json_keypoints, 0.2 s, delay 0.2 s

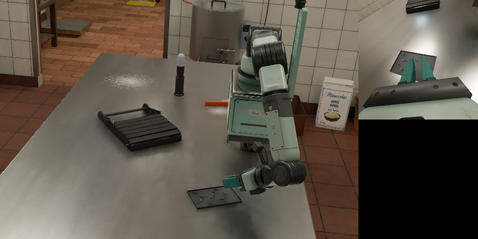R 80 414 61, 67 -52 -53, -64 -77 -6, 20. Camera 143 1740 874, 7 -90 -42, -99 -11 6
{"arm": {"points": [0.1, 475.8, 125.2, 93.0, 428.9, 62.2, 67.6, 398.5, 60.0]}}

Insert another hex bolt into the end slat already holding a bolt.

{"arm": {"points": [-19.4, 471.2, 100.7, 76.3, 428.7, 38.9, 53.7, 396.1, 38.9]}}
